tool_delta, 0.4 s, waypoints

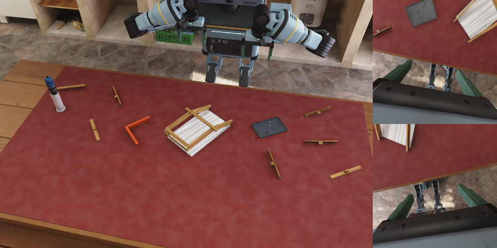R -2 946 1418, 0 100 0, -98 0 22, 110. L 290 947 1279, 1 100 1, -97 0 23, 110. Base. Camera 1241, -2 74 67, 100 3 0

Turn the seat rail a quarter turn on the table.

R508496503500500504460
